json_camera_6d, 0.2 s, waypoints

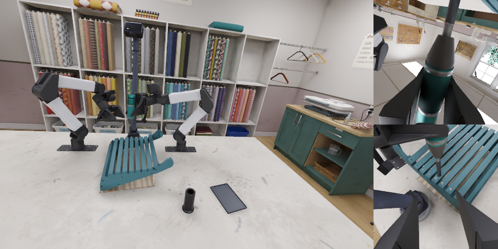R -387 -43 961, 62 78 -10, -41 20 -89, 62. L -302 -56 889, -58 31 -75, 81 35 -47, 37. Camera 556, 11 -92 -37
{"right": {"position": [-0.387, -0.043, 0.961], "rotation": [0.672, -0.594, -0.442, -0.406, 0.205, -0.891], "gripper": 0.062}, "left": {"position": [-0.302, -0.056, 0.889], "rotation": [-0.115, 0.883, 0.456, 0.809, 0.350, -0.473], "gripper": 0.037}}

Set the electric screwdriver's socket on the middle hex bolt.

{"right": {"position": [-0.387, -0.042, 0.961], "rotation": [0.673, -0.593, -0.442, -0.406, 0.204, -0.891], "gripper": 0.062}, "left": {"position": [-0.302, -0.056, 0.889], "rotation": [-0.117, 0.882, 0.455, 0.809, 0.351, -0.471], "gripper": 0.027}}
